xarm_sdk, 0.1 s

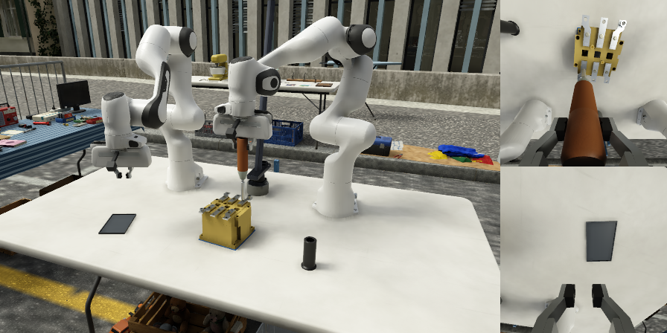R 480 -331 216, 0 0 -100, 34 -94 0, 20. L 350 72 330, 0 0 -100, 0 -100 0, 37. Camera 1435 523 689, -87 -34 -35, -36 93 0
right.set_servo_cartesian([480.5, -330.6, 215.8, 179.8, -0.1, 20.1])
right.set_gripper_position(209)
left.set_servo_cartesian([349.8, 72.1, 330.1, 179.8, 0.0, 0.1])
left.set_gripper_position(392)

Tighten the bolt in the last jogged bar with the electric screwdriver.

right.set_servo_cartesian([480.5, -330.6, 215.7, 179.8, -0.1, 20.1])
left.set_servo_cartesian([349.8, 72.1, 326.0, 180.1, -0.1, 0.0])
left.set_gripper_position(0)
